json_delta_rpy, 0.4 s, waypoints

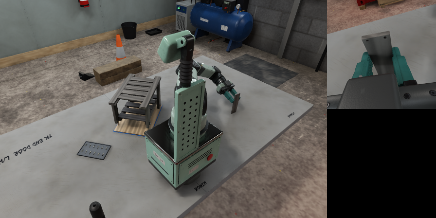R 116 -530 856, -93 13 -34, 14 99 0, 37. Camera -491 473 1644, 63 -48 -61, -62 -79 -2

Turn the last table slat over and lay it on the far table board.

{"arm": {"position": {"x": 2.4, "y": 2.8, "z": 14.3}, "grip": 0.00}}
